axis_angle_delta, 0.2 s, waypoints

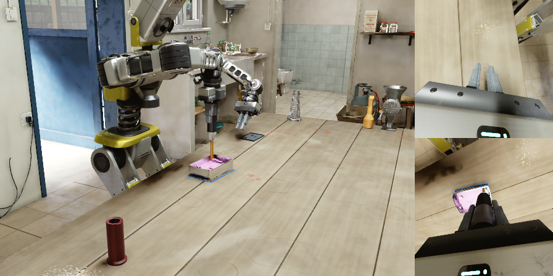R 313 13 191, 0 0 -100, 14 99 0, 36. L 292 346 76, -8 -59 -80, -96 27 -10, 16. Base. Camera 967 -1302 553, -44 85 -29, 89 46 1

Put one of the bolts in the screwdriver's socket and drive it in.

right position: 0.0 0.0 -0.6; rotation: 0.49 0.30 -0.82 0.7; gripper: 2.6
left position: 1.6 5.3 -0.3; rotation: 0.94 -0.22 -0.26 13.6; gripper: 1.0
base: 0.0 0.0 0.0
